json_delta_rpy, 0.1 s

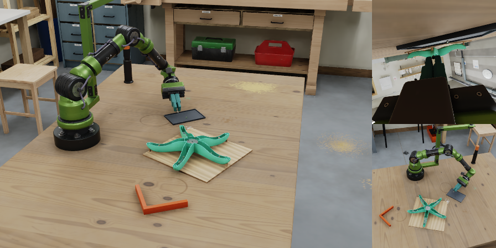R 308 291 45, 41 -81 -41, 89 45 0, 6. Camera 788 -1380 809, -23 87 -44, 97 25 -1

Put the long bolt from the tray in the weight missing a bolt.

{"arm": {"position": {"x": 0.6, "y": -2.8, "z": 5.3}, "rotation": {"roll": 1.3, "pitch": 0.8, "yaw": -1.5}, "grip": 0.00}}
